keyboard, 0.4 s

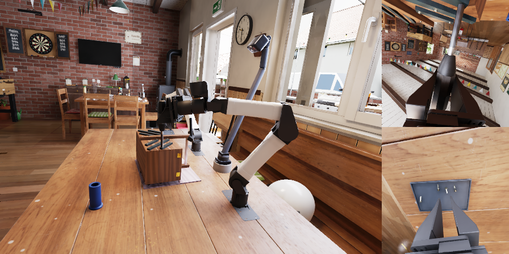R -143 438 1655, -2 100 3, 34 4 -94, 22. L -111 184 808, -94 20 27, -27 3 -96, 34. Camera 483, 2 24 97, 100 -7 0

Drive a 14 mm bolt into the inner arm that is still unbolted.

R> d3 f16 L> x11
